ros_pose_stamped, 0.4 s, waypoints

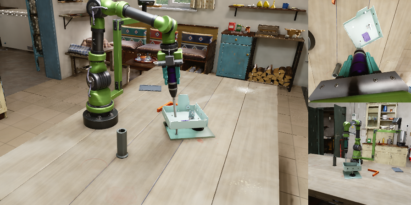R 352 16 1029, 13 8 -99, 94 31 15, 38. Camera 668 -895 1361, -36 84 -41, 91 41 4
pose: {position: {x: 0.3522, y: 0.0162, z: 1.0294}, orientation: {x: 0.584, y: 0.808, z: 0.069, w: 0.031}}
gripper: {position: 0.0377}

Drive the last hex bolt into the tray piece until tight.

pose: {position: {x: 0.3574, y: 0.0232, z: 1.0165}, orientation: {x: 0.594, y: 0.801, z: 0.071, w: 0.029}}
gripper: {position: 0.0277}
